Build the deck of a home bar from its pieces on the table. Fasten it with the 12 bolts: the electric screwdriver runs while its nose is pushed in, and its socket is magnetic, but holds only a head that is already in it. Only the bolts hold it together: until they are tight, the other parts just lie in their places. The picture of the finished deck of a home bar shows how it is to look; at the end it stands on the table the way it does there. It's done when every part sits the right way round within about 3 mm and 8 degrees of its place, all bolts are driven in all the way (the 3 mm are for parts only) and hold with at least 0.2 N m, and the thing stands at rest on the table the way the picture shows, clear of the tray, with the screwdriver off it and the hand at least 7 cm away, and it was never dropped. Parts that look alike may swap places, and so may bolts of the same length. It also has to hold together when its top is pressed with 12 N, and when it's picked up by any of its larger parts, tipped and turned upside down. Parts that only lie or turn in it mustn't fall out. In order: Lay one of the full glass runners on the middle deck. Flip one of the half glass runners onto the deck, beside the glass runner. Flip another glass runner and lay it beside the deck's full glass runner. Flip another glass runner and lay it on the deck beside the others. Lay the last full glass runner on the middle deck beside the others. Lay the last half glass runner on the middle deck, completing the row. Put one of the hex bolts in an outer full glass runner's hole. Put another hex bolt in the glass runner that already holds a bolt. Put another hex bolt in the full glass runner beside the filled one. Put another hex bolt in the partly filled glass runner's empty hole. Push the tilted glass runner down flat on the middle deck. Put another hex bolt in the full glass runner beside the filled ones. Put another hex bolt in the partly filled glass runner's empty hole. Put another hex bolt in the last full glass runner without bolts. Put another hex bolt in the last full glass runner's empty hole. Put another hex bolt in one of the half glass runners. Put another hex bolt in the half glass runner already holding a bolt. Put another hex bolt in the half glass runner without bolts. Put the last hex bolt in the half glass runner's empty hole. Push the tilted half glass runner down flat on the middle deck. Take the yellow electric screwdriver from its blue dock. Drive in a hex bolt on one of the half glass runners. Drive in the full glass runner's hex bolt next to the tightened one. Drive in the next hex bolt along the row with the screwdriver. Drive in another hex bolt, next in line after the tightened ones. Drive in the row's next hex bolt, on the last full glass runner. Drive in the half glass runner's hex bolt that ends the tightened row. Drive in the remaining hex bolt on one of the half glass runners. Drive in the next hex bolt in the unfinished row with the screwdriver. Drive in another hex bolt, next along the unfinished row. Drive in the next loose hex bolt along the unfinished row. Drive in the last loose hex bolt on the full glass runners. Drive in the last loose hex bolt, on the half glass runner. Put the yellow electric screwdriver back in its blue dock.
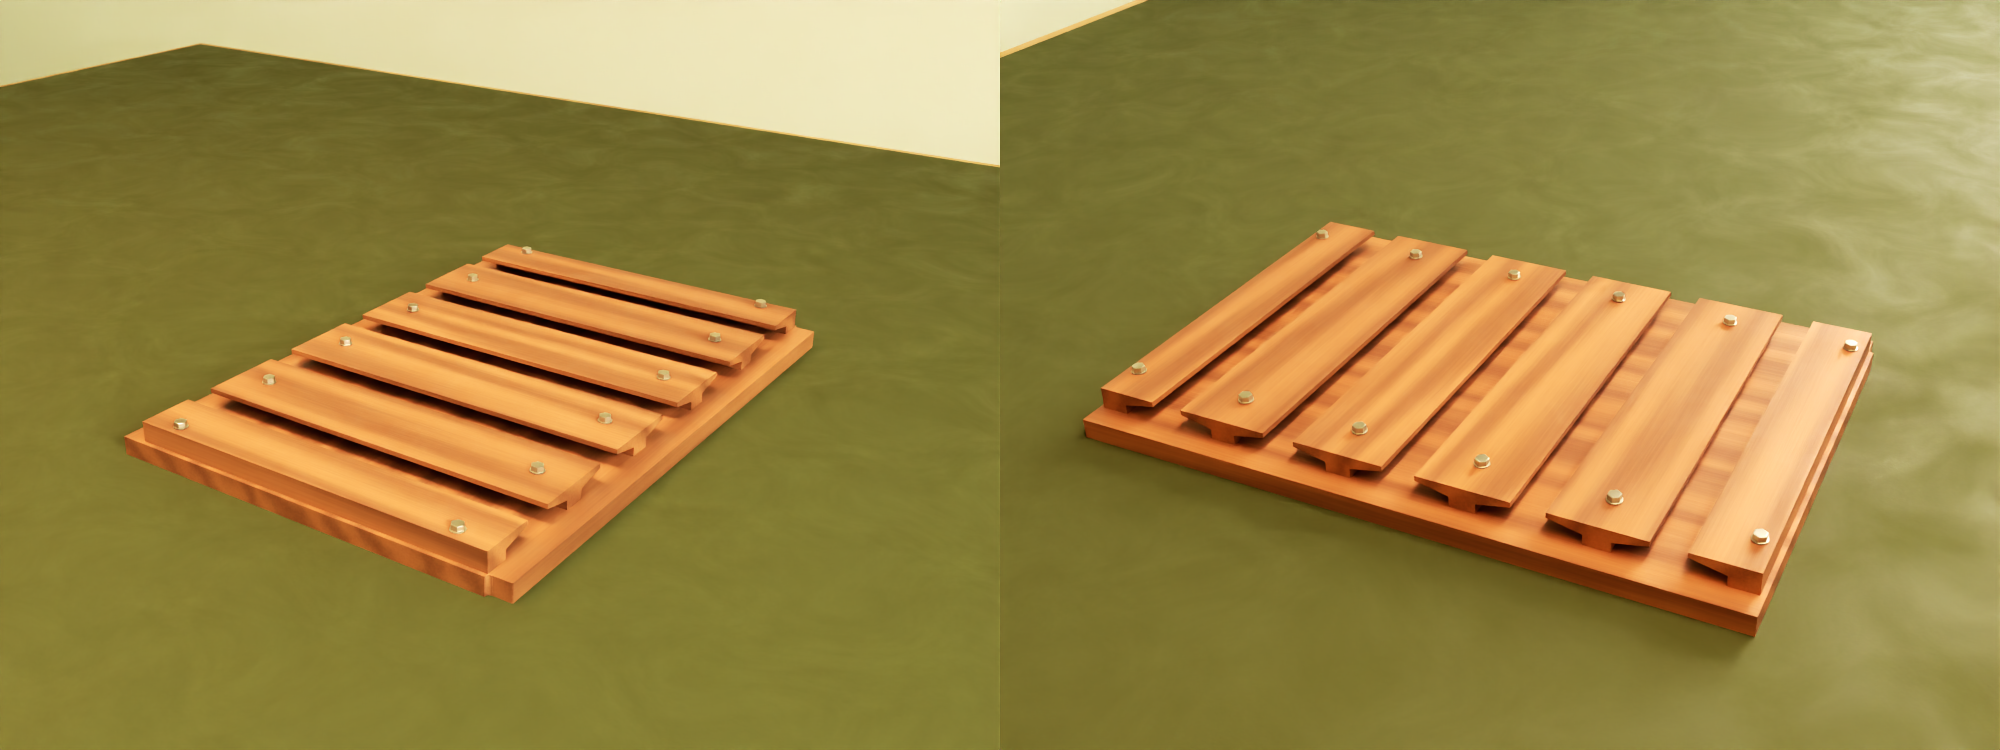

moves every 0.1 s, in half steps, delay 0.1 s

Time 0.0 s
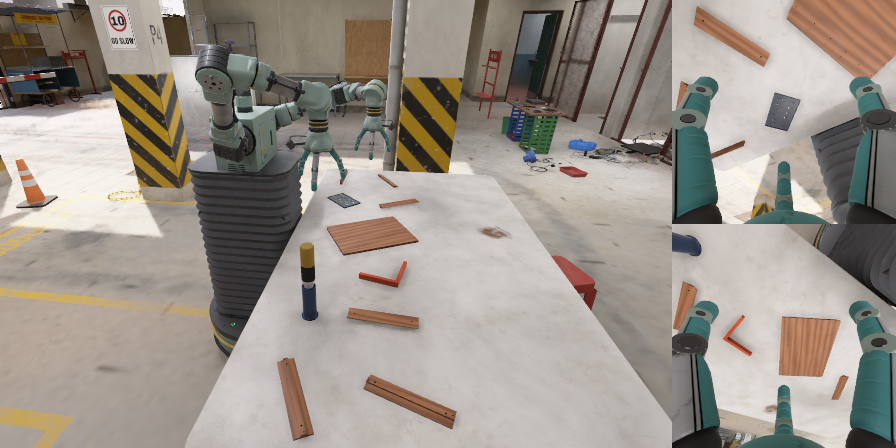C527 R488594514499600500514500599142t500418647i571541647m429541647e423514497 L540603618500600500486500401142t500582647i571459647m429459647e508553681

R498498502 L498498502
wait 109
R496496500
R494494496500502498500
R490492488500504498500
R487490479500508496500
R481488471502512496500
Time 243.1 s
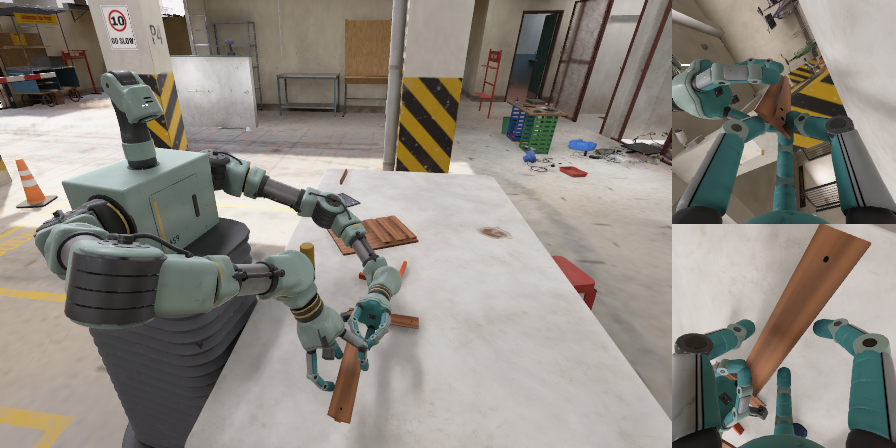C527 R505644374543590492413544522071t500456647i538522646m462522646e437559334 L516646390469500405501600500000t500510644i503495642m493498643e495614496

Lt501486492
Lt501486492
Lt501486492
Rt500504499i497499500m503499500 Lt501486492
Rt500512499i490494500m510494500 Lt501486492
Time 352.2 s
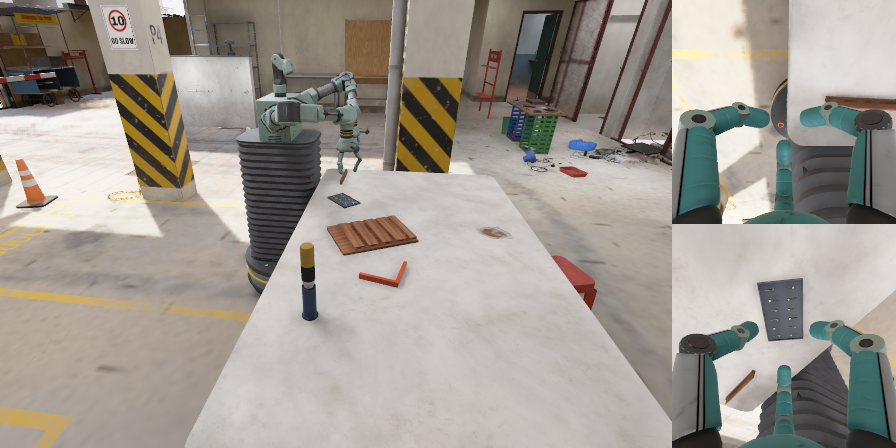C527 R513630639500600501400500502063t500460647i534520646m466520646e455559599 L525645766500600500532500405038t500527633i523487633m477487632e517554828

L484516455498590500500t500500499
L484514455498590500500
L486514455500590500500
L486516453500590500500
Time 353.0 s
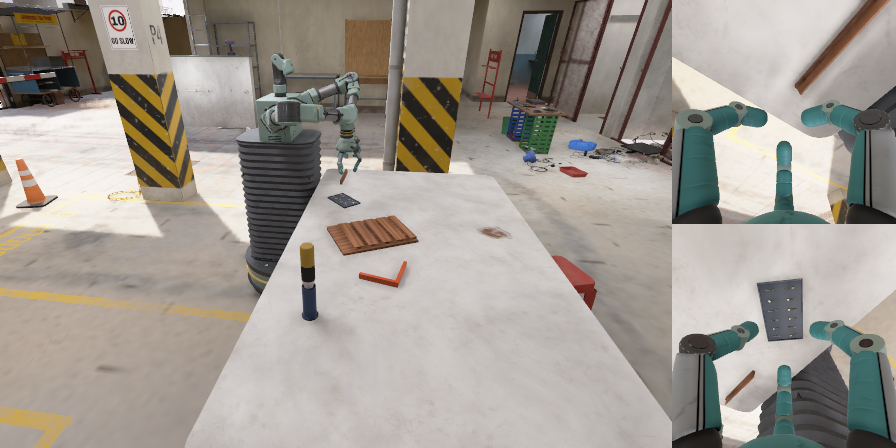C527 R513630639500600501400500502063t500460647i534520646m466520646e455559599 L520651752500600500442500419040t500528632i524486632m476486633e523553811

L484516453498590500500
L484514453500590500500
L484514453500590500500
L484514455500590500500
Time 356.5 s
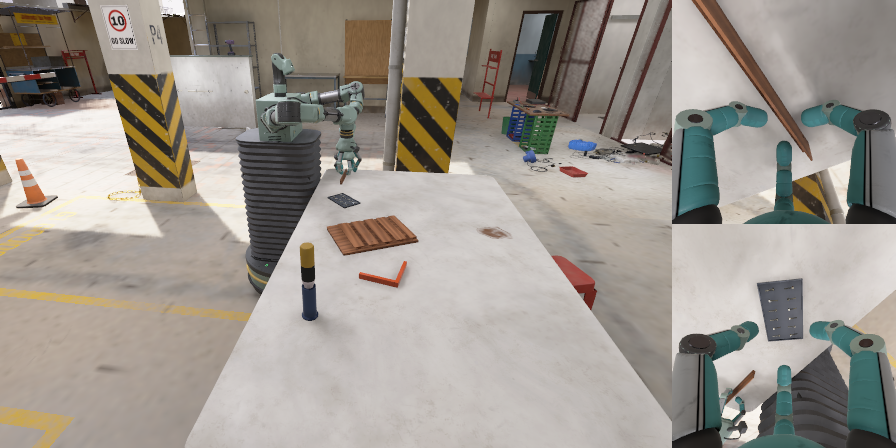C527 R513630639500600501400500502063t500460647i534520646m466520646e455559599 L516670735499600500402500519040t500528632i524486632m476486633e529564786

L498514504
hold
hold
hold
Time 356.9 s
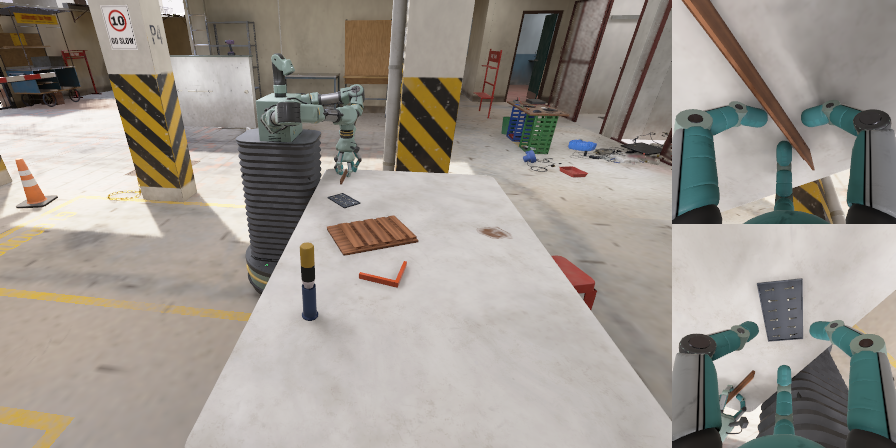C527 R513630639500600501400500502063t500460647i534520646m466520646e455559599 L516672735500600500402500519040t500528632i524486632m476486633e530568787

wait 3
Lt500495500i497502500m504502500
Li496502500
Lt500495500i496502500m504502500
Lt500497500i496502500m504502500
Lt500497500i496502500m504502500
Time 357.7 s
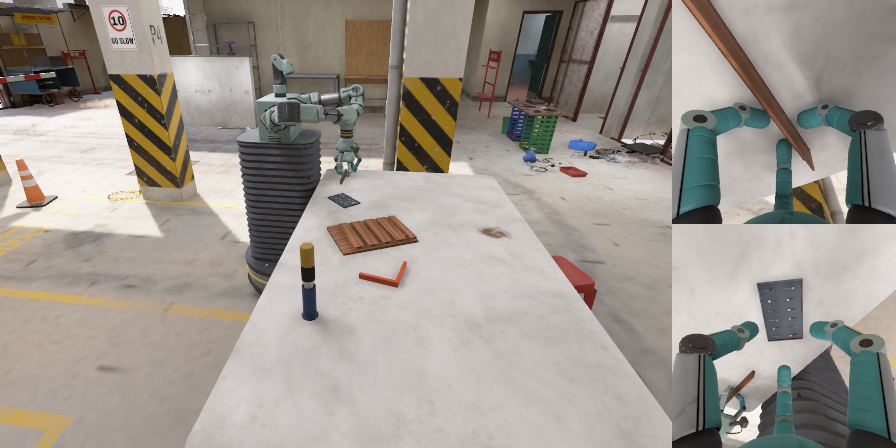C527 R513630639500600501400500502063t500460647i534520646m466520646e455559599 L516672735500600500402500519032t500523632i521488632m479488633e530568787

Lt500497500i496502500m504503500
Lt500497500i496502500m504503500
Lt500497500i496503500m504503500
Lt500496500i496503500m505502500
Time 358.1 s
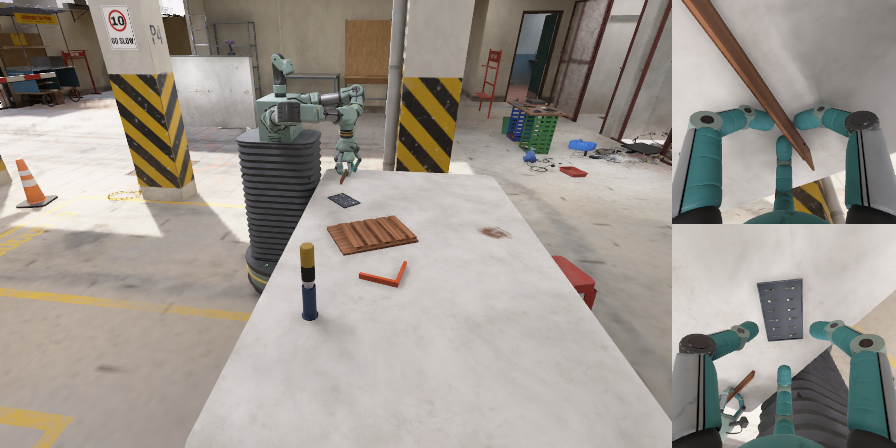C527 R513630639500600501400500502063t500460647i534520646m466520646e455559599 L516672735500600500402500519022t500520633i516490632m484491633e530568787

Lt500496500i496503500m505502500
Lt500496500i496502500m505502500
Lt500501500i495503500m502502500
Li495503500m499500500
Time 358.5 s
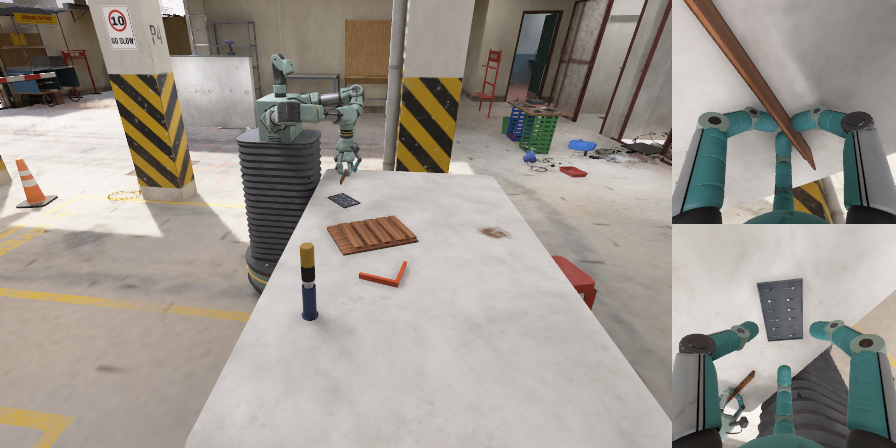C527 R513630639500600501400500502063t500460647i534520646m466520646e455559599 L516672735500600500402500519013t500516633i512493633m489493633e530568787

Li495503499m499500499
Li495504499
Lt500499499i497503499m501501499
Lt500496498i497503497m504503498
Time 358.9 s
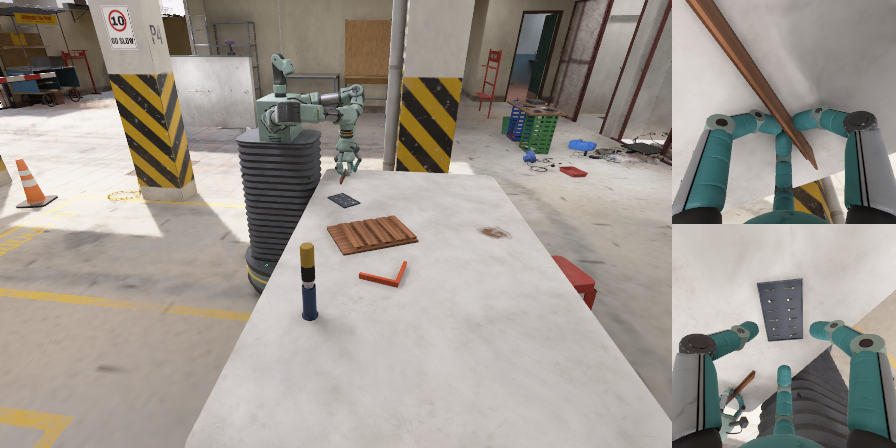C527 R513630639500600501400500502063t500460647i534520646m466520646e455559599 L516672735500600500402500519011t500518633i507495633m489493633e530568787

Lt500493496i494505494m507505495
Lt500492495i492506492m509505494
Lm507504495
Lt500492496
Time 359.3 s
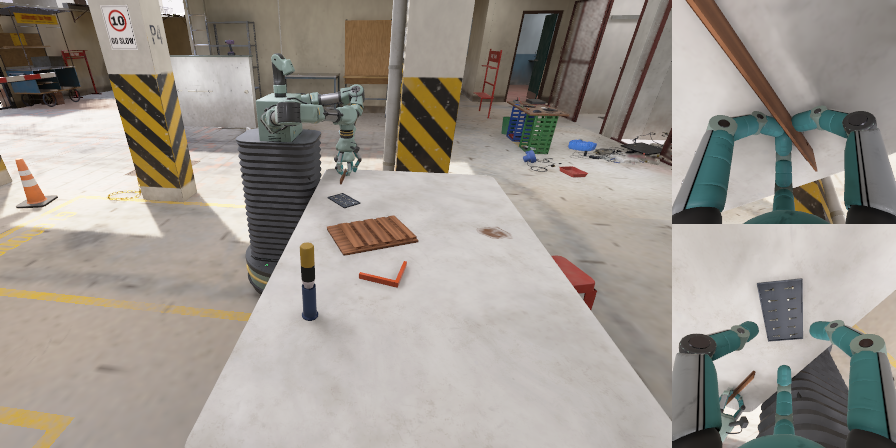C527 R513630639500600501400500502063t500460647i534520646m466520646e455559599 L516672735500600500402500519006t500517632i505495632m492495631e530568787

L498496502
L500490502
L500482502
L500468502
L498454502
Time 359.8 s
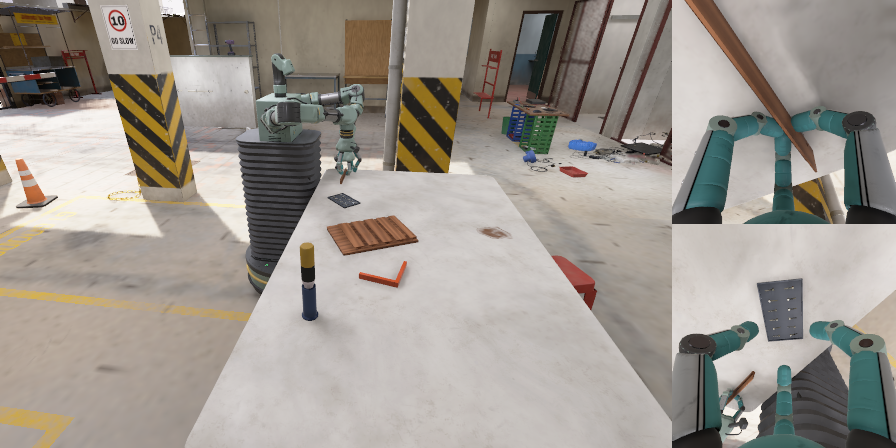C527 R513630639500600501400500502063t500460647i534520646m466520646e455559599 L516671735500600500402500519006t500517632i505495632m493494631e529567787

L498436504
L496424504
L498422504
L498426502
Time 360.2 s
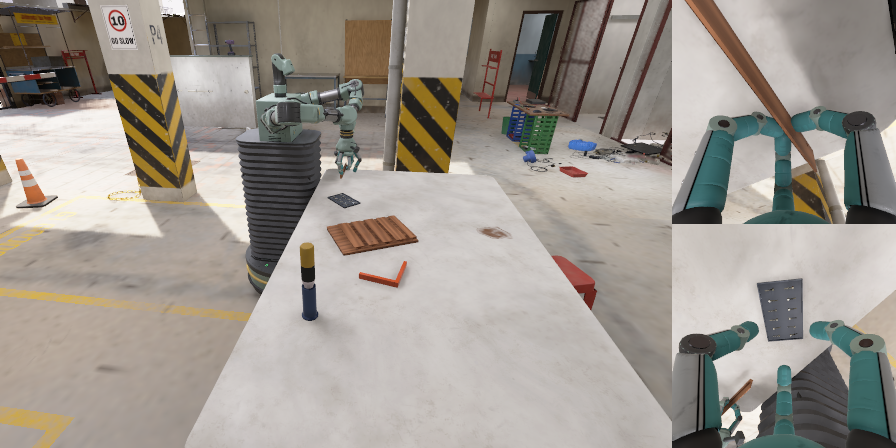C527 R513630639500600501400500502063t500460647i534520646m466520646e455559599 L516662735500600500402500519006t500517632i505495632m493494631e528561789

L498440502
L498454500
L498472500
hold
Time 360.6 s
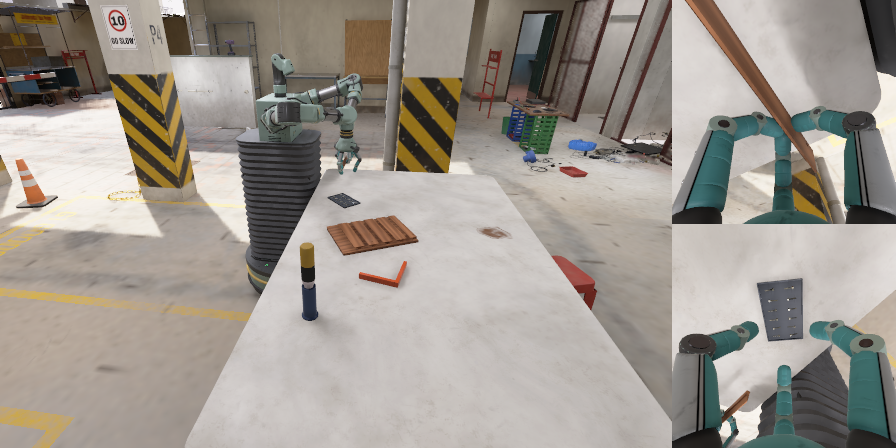C527 R513630639500600501400500502063t500460647i534520646m466520646e455559599 L516653735500600500402500519006t500516632i505495632m493494631e526554792

hold
hold
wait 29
R500496504500498500500 L500498500498498502500
R502494510500492500500 L500496496496494506500
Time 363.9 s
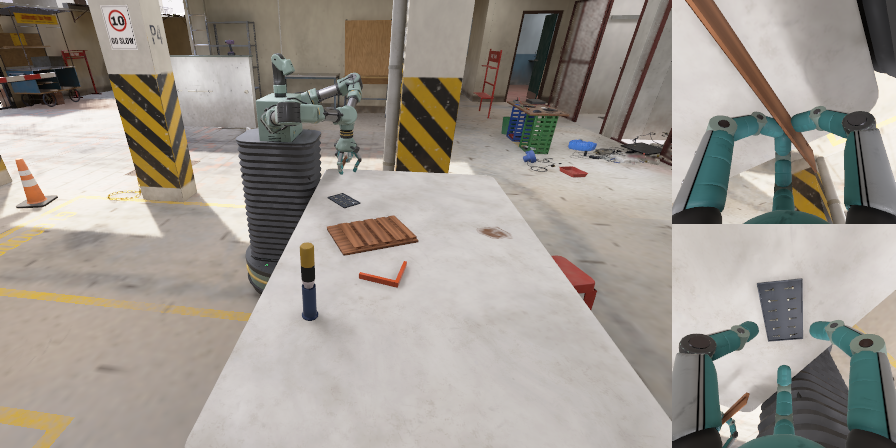C527 R513630639500600501400500502063t500460647i534520646m466520646e455559599 L516653735500600500402500519006t500516632i505495632m493494631e526553792

R505490520500484500500t500503499i498498500m502498500 L503496486490488512500
R511488532500474498500t500507499i493496499m507495499 L503496476483480521500
R516484547502462498500t500513497i484491496m516491496 L505496468477470531500
R520480561502450496500t500520494i476486491m524486491 L508494458470460539500
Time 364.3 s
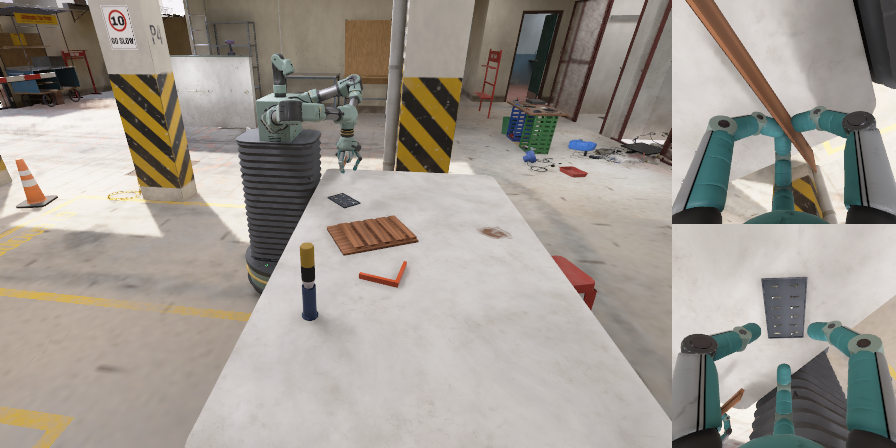C527 R514629641500600501400500494054t500465646i530517646m470517646e457558600 L516652732493600494401494513006t500516632i505495632m493494631e526555794

R523476569502440496500t500496501i504502501m496502501 L510494452468454545500
R527472577502434496500t500490503i511507504 L510494448466452549500
R529470579504430496500t500489504i514508505m486508505 L508496446464452551500
R531468581504428496500 L508496446462450551500
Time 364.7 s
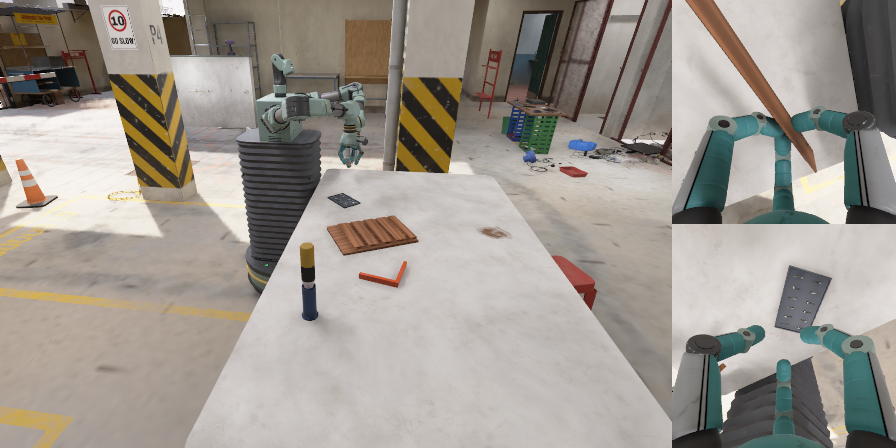C527 R518626651501600502407502464049t500466646i528516646m472516645e463555604 L517651724474593475404472493006t500516632i505495632m493494631e528566803

R533468583504428496500i501501501m499501501 L506496448462450549500
R533466585504428496500 L506496448462450549500
R533466585504428494500 L504498448464450549500
R531466583504428494500 L504498448464450551500
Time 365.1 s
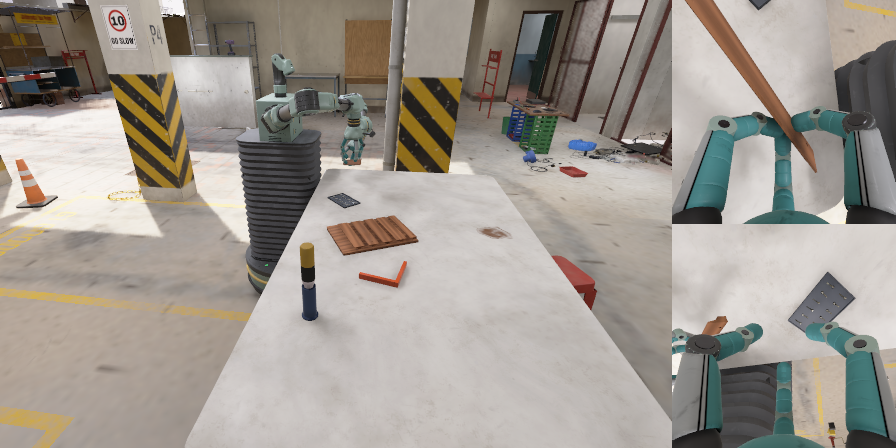C527 R523621664502600505427504432054t500465647i530518647m470517647e472551611 L518651715461577450419445478006t500516632i505495632m493494631e529582810

R529470581504428494500 L504498446464450551500
R529472581504430496500 L504498446462450551500
R527482577504434496500 L506498444462450549500
R525492569502442496500 L506498444464450549500
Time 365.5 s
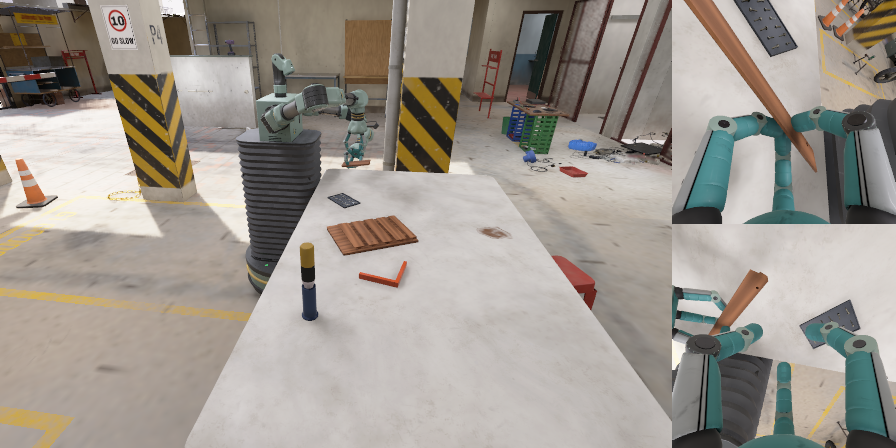C527 R529617678502600508461508408053t500465647i530518647m470517647e482548620 L519650705460552424447420472006t500516632i505495632m493494631e525603816

R520510557502452496500 L504498442464450549500
R514528545502464498500 L502498442464450551500
R509546532502476498500 L500498444464452549500
R505560522502486498500 L498498450468456545500t500493497
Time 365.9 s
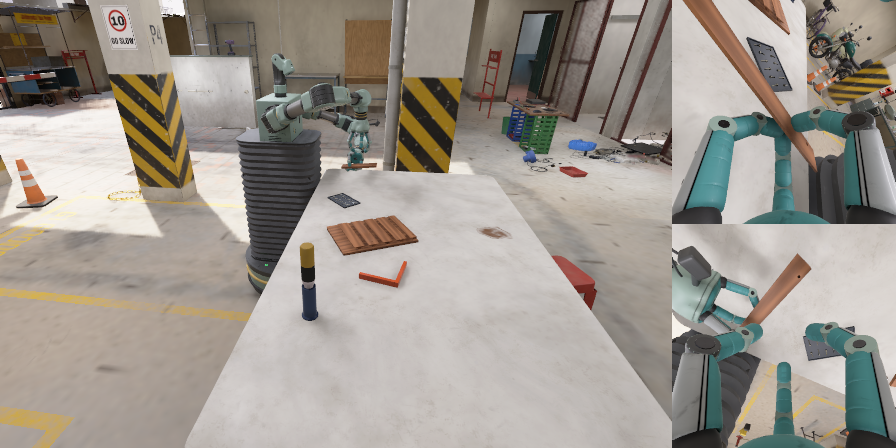C527 R532619685501600509481509402053t500465647i530518647m470517647e486548625 L520649697470530410473406477006t500516632i505494632m493494631e521616817

R501566516e526534509 L498496460473462535500
R500562510 L499496470479472527500
R498552508 L499496482487480518500
R498538506 Lm506505495
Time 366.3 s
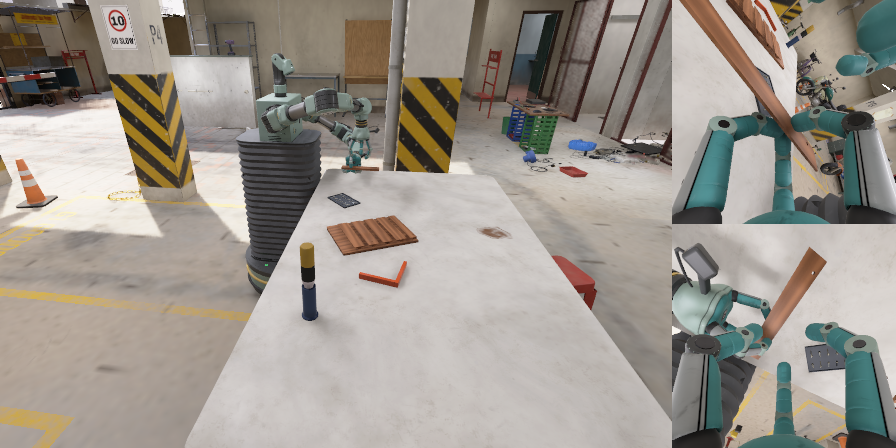C527 R532628687501600510486510402053t500465647i530518647m470517647e490553626 L521649690484513402495401488006t500516632i505494632m492494631e513630816

R498524504 L498498496
R500512502
L498498500498500500500
R498500502
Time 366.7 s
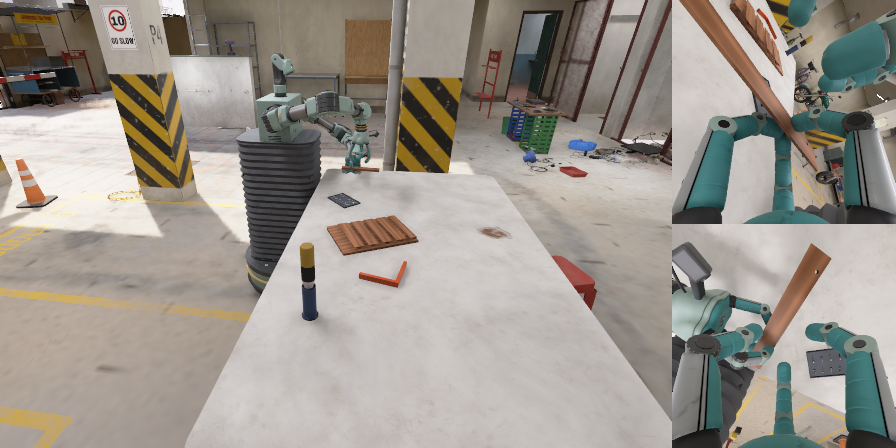C527 R532633688501600510486510402053t500465647i530518647m470517647e492556626 L521649690487511401499401489006t500516632i505494632m492494631e512633815

hold
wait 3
Li493507493
R498504502500500502500
R500514502
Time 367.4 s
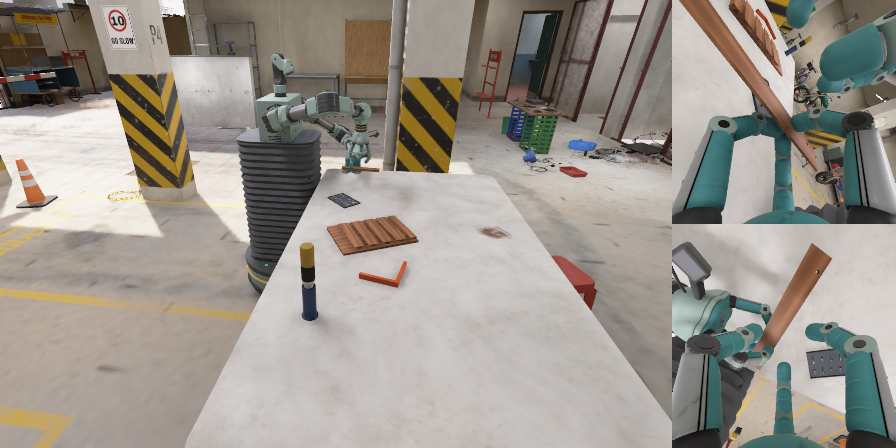C527 R532633688501599510486510402053t500465647i530518647m470517647e492556626 L521649690487510401499401490006t500516632i505494632m492494631e511634815

R500528504502500504500
R502540506504500506500
R502546508504500508500
R504546508504500506500
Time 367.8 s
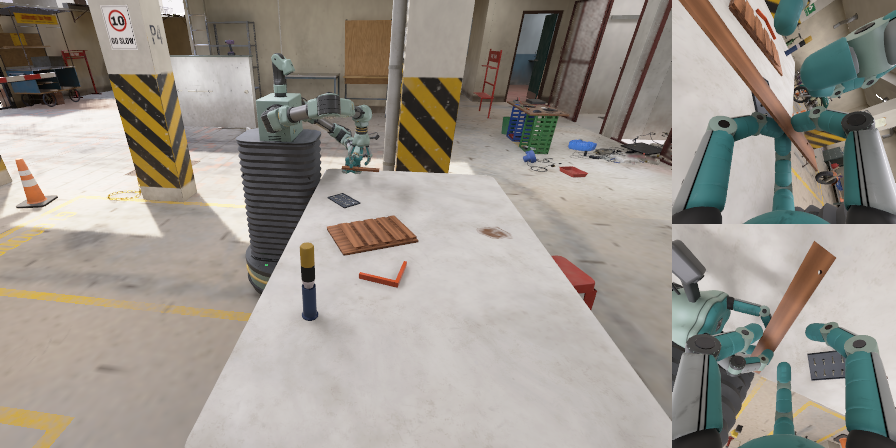C527 R532636688499599511485510402053t500465647i530518647m470517647e493558627 L521649690487510401499401490006t500516632i505494632m492494631e511634815

R502538506504500506500
R500528504
R498518504
R498510502
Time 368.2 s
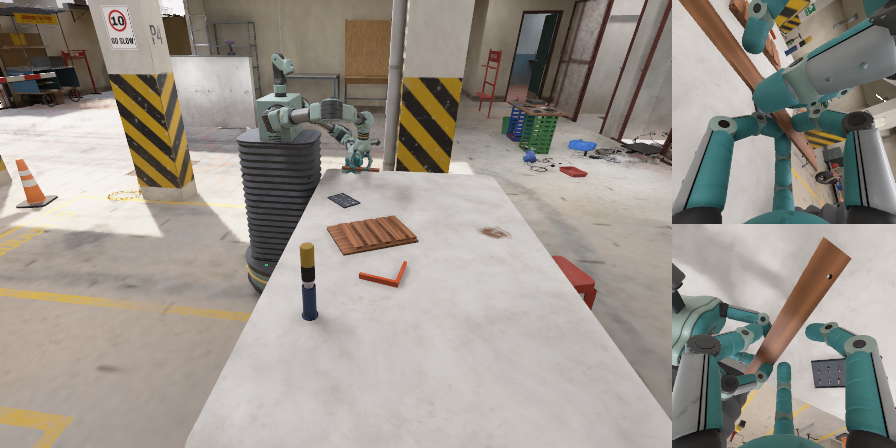C527 R533643689496599513485512402053t500465647i530518647m470517647e495563628 L521649690487510401499401490006t500516632i505494632m492494631e511634815

R498506502
hold
hold
Lt500494497
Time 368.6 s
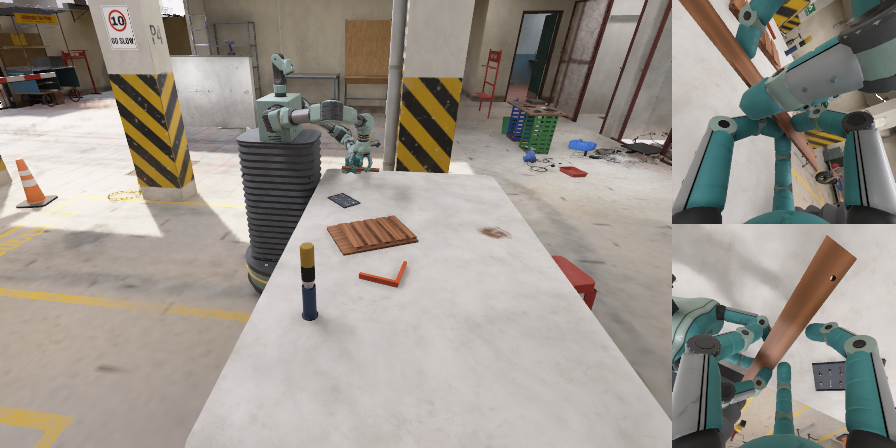C527 R533645689495599513485512402053t500465647i530518647m470517647e496564628 L521649690487510401499401490006t500516632i505494632m492494631e511634815

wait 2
Li494507494
Rt500502500i498499500m502499500
Rt500511500i491494500m509495500
Rt500513500i489493500m511494500
Rt500513500i489493500m511494500
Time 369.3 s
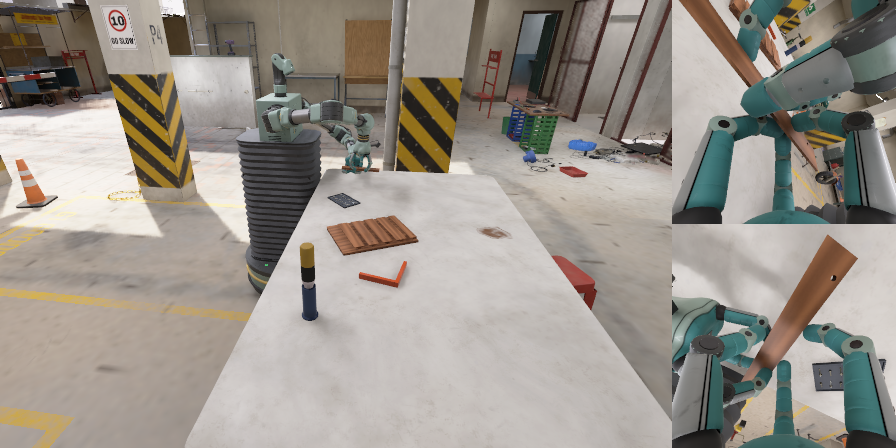C527 R533645689495599513485512402042t500471647i526515647m474515647e496564628 L521649690487510401499401490006t500516632i505494632m492494631e511634815

Rt500502499i498498499m501498499
Rt500504497i496496497m503497497
hold
Rt500510497i493494497m507494497
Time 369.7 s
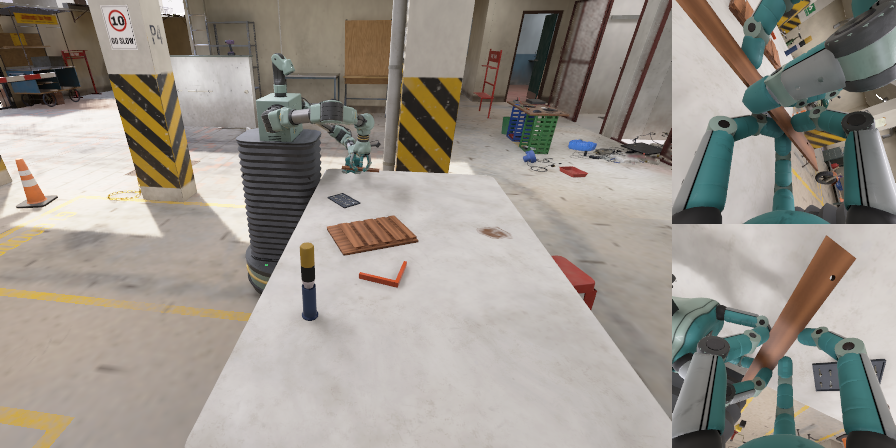C527 R533645689495599513485512402034t500473647i520513646m480514646e496564628 L521649690487510401499401490006t500516632i505494632m492494631e511634815

Rm505495499
Rm505495499
Li494507494
hold
hold
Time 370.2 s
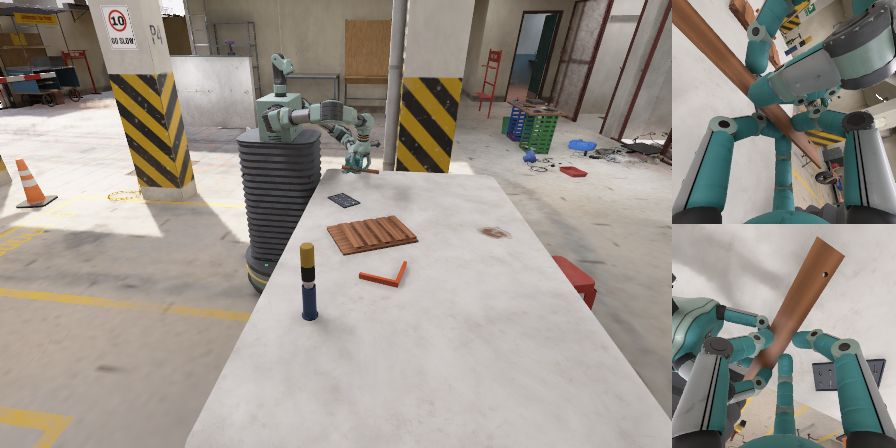C527 R533645689495599513485512402023t500479646i515510645m484511645e496564628 L521649690487510401499401490006t500516633i504494632m492495631e511634815

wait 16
Rt500501499i501500500m499499500
Rt500494500i508503501m492502501
Rt500488501i514507502m487505502
Rt500487501i513507502m486506502
Rt500490501m490505501
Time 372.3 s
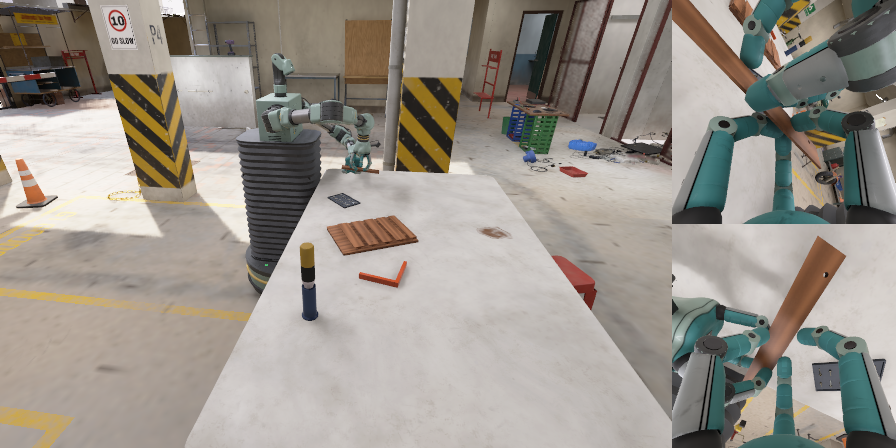C527 R533645689495599513485512402040t500471646i524514646m476514646e496564628 L521649690487510401499401490006t500516633i504494632m492495631e511634815

Rt500496500m496502500
Rt500499500
Rt500501500
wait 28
R498498502500498500500
R498500502500496502500
R500502502
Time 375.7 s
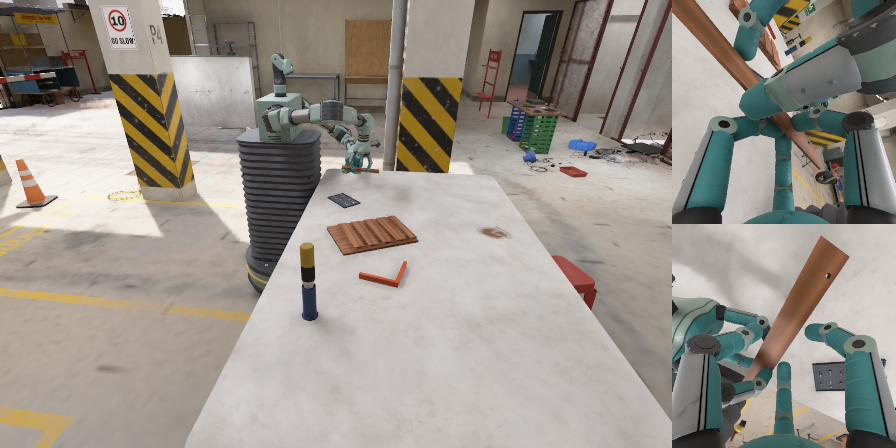C527 R533645689495599513485512402053t500465647i530517647m470517647e496564628 L521649690487510401499401490006t500516633i504494632m492495631e511634815

R500504504500496504500
R500504502500496502500
hold
hold
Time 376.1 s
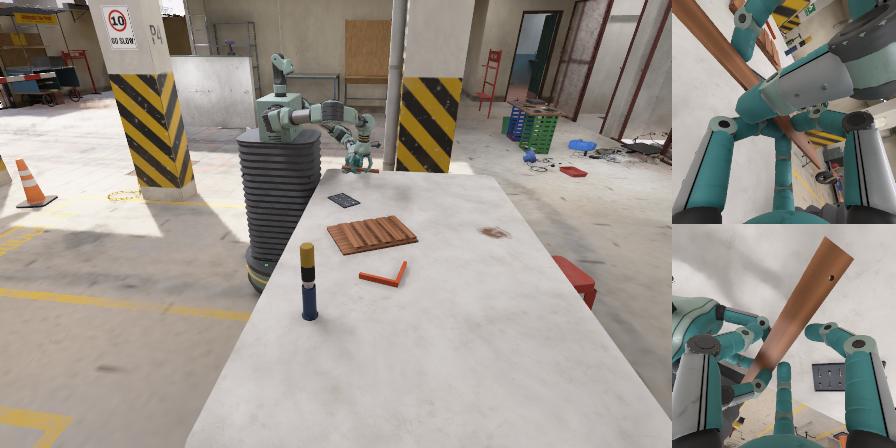C527 R533646690494599513487512402053t500465647i530517647m470517647e497565629 L521649690487510401499401490006t500516633i504494632m492495631e511634815

hold
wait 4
Rt500507500i494496500m506496500
Rt500512500i489494500m511494500
Rt500512500i489494500m511494500
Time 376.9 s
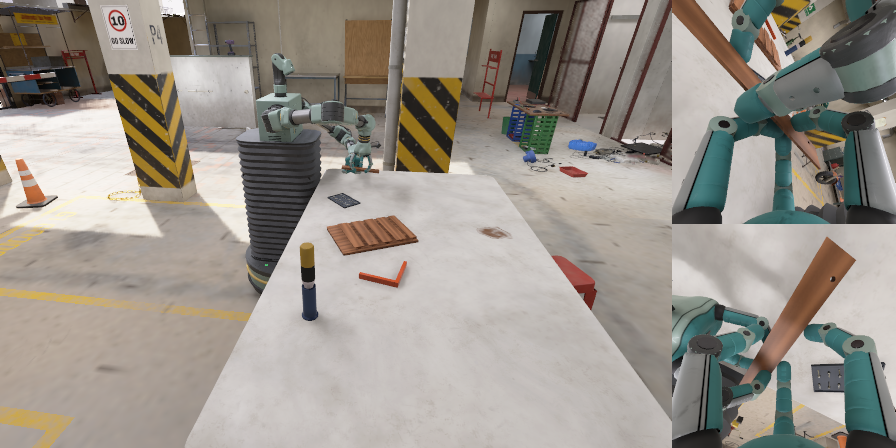C527 R533646690493599513488512401046t500469647i527516647m473516647e497565629 L521649690487510401499401490006t500516633i504494632m492495631e511634815

Rt500503499i498499499m503499499
Rt500503497i498496497m502497497
Rt500504497i498495497m501496497
Rt500508498i496494498m504495498
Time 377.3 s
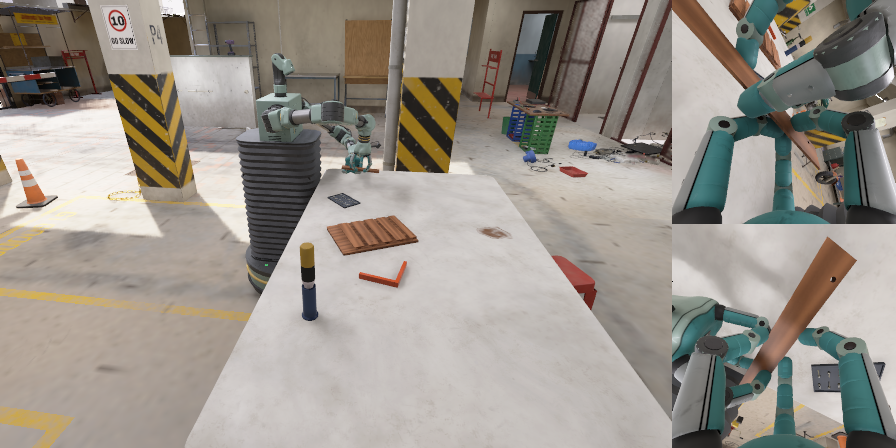C527 R533646690493599513488512401036t500472646i521514646m479514646e497565629 L521649690487510401499401490006t500516633i504494632m492495631e511634815

Rt500507499i495496499m505496499
hold
Rt500507498
hold
Ri497496498
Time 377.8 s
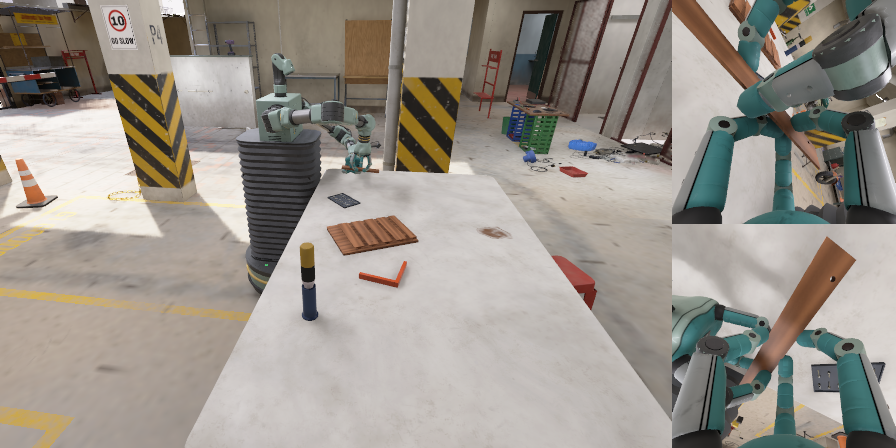C527 R533646690493599513488512401032t500473647i518513646m482513646e497565629 L521649690487510401499401490006t500516633i504494632m492495631e511634815

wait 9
Lt500494497i494506495m506504496
Lt500497499i497503498m503502498
Lt500501500i501500500m499500500
Lt500502500i502499500m498499500
hold
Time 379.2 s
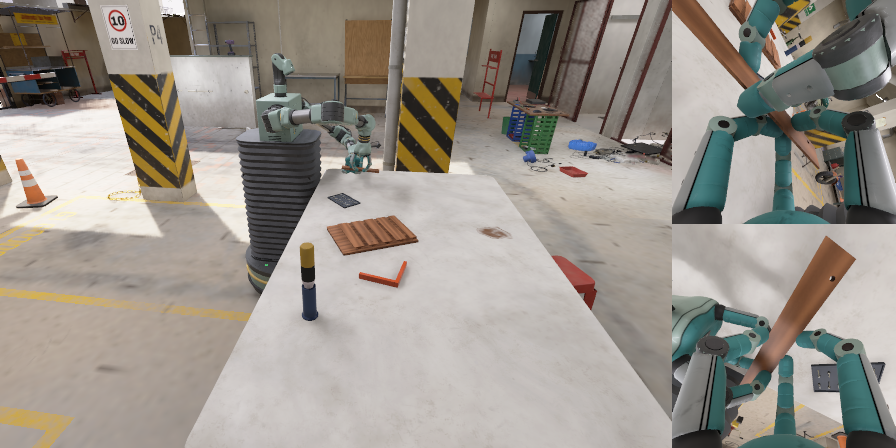C527 R533646690493599513488512401032t500473647i518513645m482513646e497565629 L521649690487510401499401490008t500517633i505494632m492494631e511634815

hold
Lt500501500
Lt500504500i510496500m495497501
Li512496500m494497501
Lt500501500
Lt500498500i504499501m496499501
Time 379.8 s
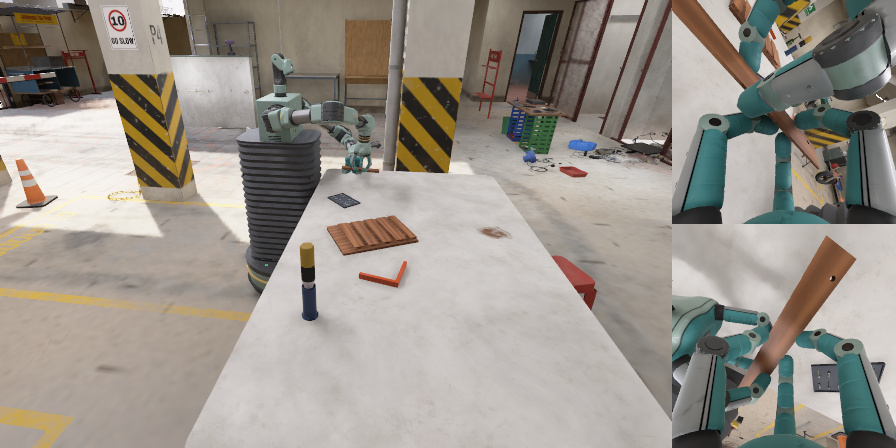C527 R533646690493599513488512401032t500473647i518513645m482513646e497565629 L521649690487510401499401490019t500522633i513491632m487492632e511634815

Lt500504500i506497501m492496501
hold
hold
hold
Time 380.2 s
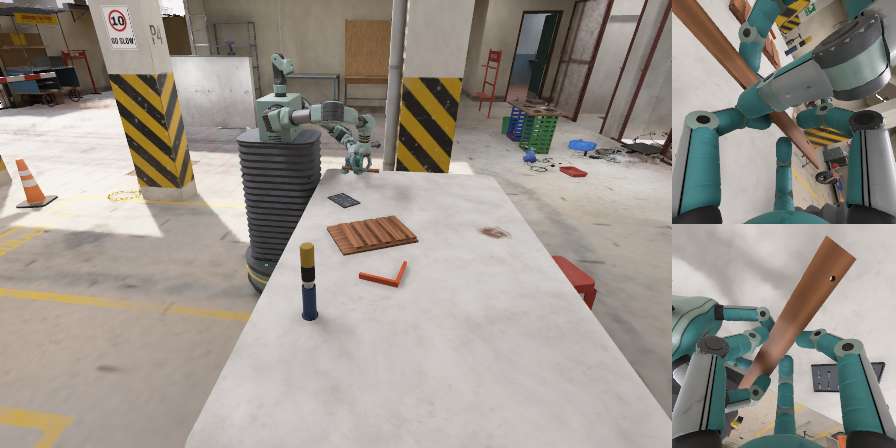C527 R533646690493599513488512401032t500473647i518513645m482513646e497565629 L521649690487510401499401490032t500524633i520488633m480488633e511634815

hold
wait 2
Rm501495499
hold
hold
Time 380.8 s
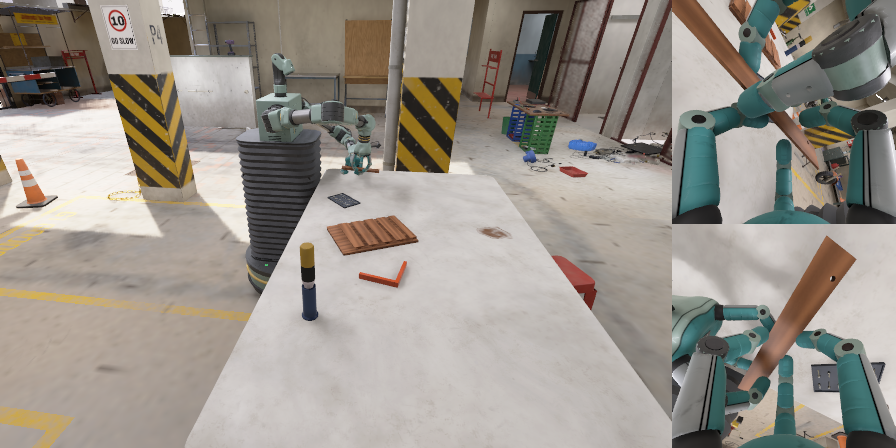C527 R533646690493599513488512401032t500473647i518513645m482513646e497565629 L521649690487510401499401490036t500526633i522487633m478487633e511634815

Rm502496499
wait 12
L498496502
L498496508
L499496516
L501494526
L503494536
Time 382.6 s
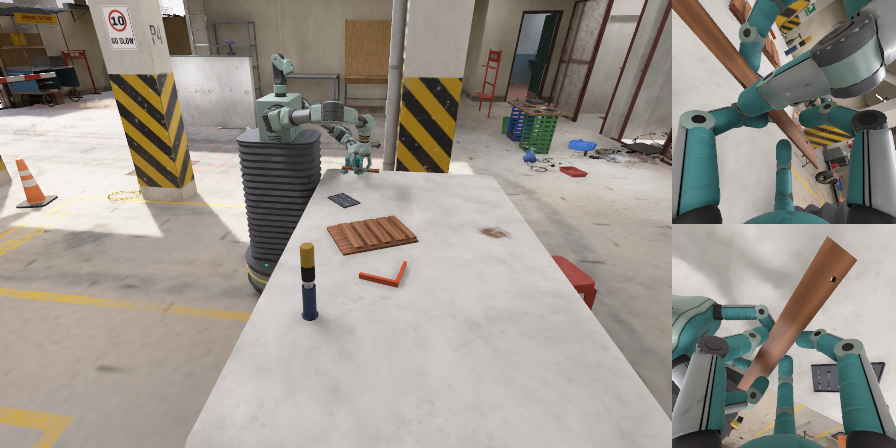C527 R533646690493599513488512401032t500473647i518513645m482513646e497565629 L521649690487510401499401490036t500526633i522487633m478487633e511634816

L504490542
R496496500 L506486554
R494496496500502500500 L507478570e486480560
R492498488 L509472588
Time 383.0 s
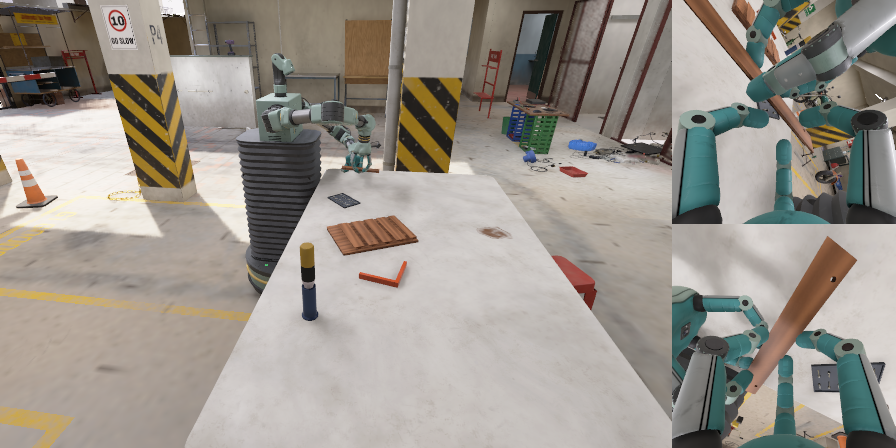C527 R533646690493599513488512401032t500473647i518513645m482513646e497565629 L522648696487510401499401490036t500526633i522487633m478487633e509633821

R491498480500504500500 L510464600
R489500472500506500500 L510462596
R489500464500508500500 L509466580
R486500453498512500500 L506476554
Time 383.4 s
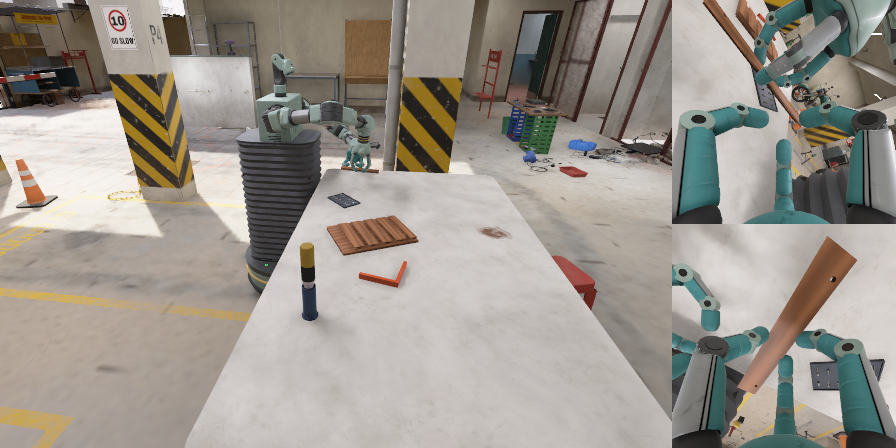C527 R532646687494599513486512402032t500473647i518513645m482513646e495565627 L524644710487510401499401490036t500526633i522487633m478487633e506629833

R484502445498512500500 L503486530
R480502435498514500500
R477502427498516500500
R475502421498518500500
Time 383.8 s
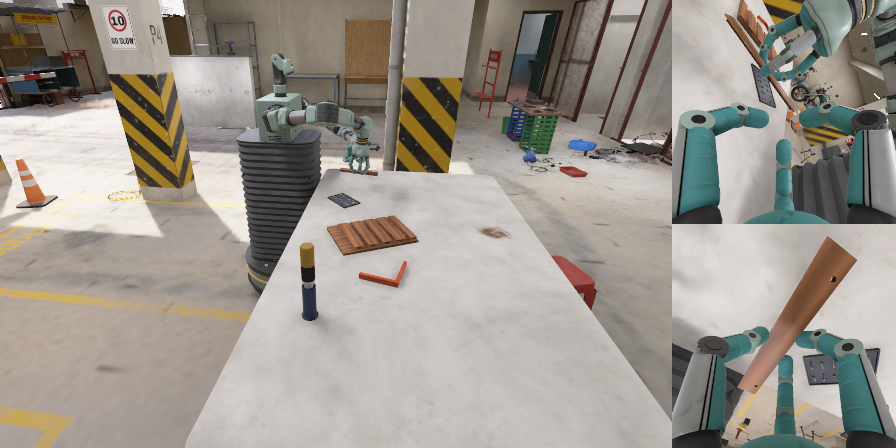C527 R530647680494599513480511403032t500473647i518513645m482513646e490565621 L525641717487510401499401490036t500526633i522487633m478487633e504626838

R471504415498520502500
R471504411498522502500
R470502407498522502500
R470500405498522500500e436502452
